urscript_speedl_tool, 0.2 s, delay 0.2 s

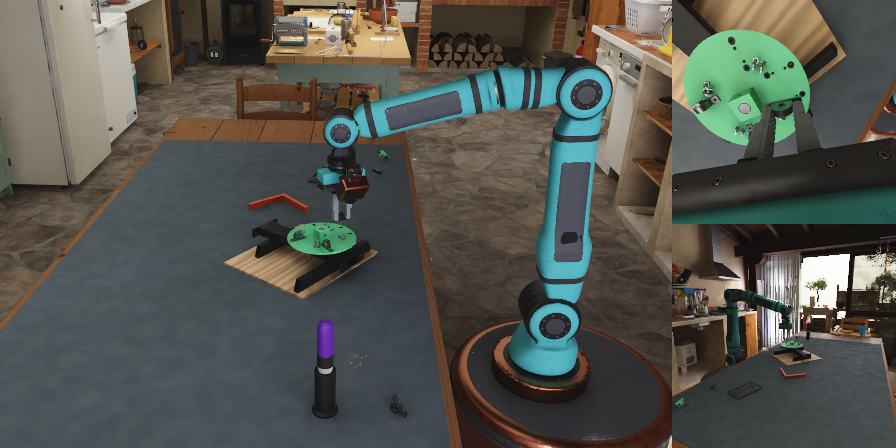R 20 704 1548, 1 100 -1, 92 0 39, 21. Base. Camera 846, 0 43 90, 100 -1 0

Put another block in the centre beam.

speedl(in_tool([0.012, 0.008, 0.042, 0.00, 0.00, 0.00]), a=5)
rq_move(228)
set_base([0.000, 0.000, 0.00])
